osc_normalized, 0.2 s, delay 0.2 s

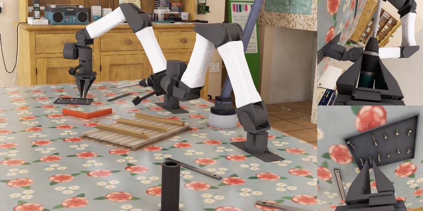R 362 -528 25, 0 0 -100, 85 -53 0, 12. L 185 -217 129, -20 -98 4, 33 -3 95, 34. Camera 938 1542 473, -40 -89 -22, -92 40 2

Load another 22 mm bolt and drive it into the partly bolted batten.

[0.001, -0.001, -0.021, 0.000, 0.000, 0.000, 0.67, 0.000, 0.000, 0.000, 0.000, 0.000, 0.000, 0.35]
